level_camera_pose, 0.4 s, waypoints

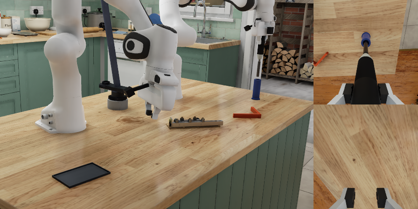R -4 371 1227, -13 99 -7, -44 0 90, 30. L 574 216 2115, 0 100 -1, 65 1 76, 34. Camera 1295, 1 27 96, 100 -3 0
R499593557487599493456500590030 L644554779500600499565501576034

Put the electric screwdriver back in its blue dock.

R497592546497600499480500598030 L644554779500600499565501576000
